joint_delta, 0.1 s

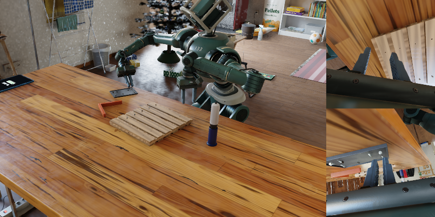R joints 76 68 -89 101 -47 60 -78, 429 -204 794, -4 77 -64, -100 -5 1, 11. L joints 127 81 -109 137 -73 98 -41, 287 298 893, -1 0 -100, 99 -12 -2, 42. Torso joints 245. Base. Camera 965 1601 1592, -34 -82 -45, -93 38 2

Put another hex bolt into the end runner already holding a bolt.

R499495501493502510490500 L500500500501499500502500 B500500500
